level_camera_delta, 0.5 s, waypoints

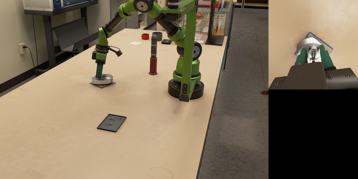R -180 525 1361, -17 98 0, -4 -1 100, 36. Camera 576, 0 41 91, 100 0 0

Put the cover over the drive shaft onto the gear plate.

R500495500501500500499
